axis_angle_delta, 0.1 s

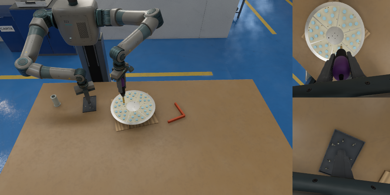R 525 76 15, 0 0 -100, -38 92 0, 0. L 609 343 225, 0 0 -100, 89 -46 0, 35. Base. Camera 1496 468 1109, -67 2 -74, 3 100 0

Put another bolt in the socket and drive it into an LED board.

right position: 0.0 0.2 0.6; rotation: 0.33 0.02 0.94 2.1; gripper: 0.3
left position: 0.0 0.0 0.1; gripper: 0.0
base: 0.0 0.0 0.0
